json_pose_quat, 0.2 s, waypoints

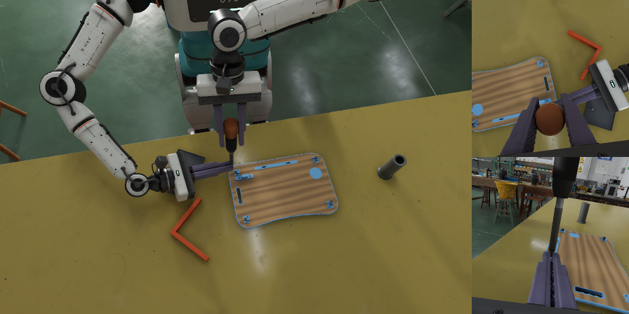R 449 -56 70, -17 96 -23, 99 17 0, 2. L 459 -45 246, 35 -3 -94, -7 -100 0, 35. Base. Camera 806 -93 871, -43 7 -90, 16 99 0
{"right": {"position": [0.449, -0.056, 0.070], "rotation": [0.474, -0.505, -0.601, -0.399], "gripper": 0.002}, "left": {"position": [0.459, -0.045, 0.246], "rotation": [0.007, 0.983, -0.037, 0.179], "gripper": 0.035}, "base": [0.000, 0.000, 0.000]}

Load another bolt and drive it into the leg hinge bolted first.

{"right": {"rotation": [0.475, -0.504, -0.600, -0.400], "gripper": 0.017}, "left": {"rotation": [0.008, 0.983, -0.036, 0.179], "gripper": 0.025}}
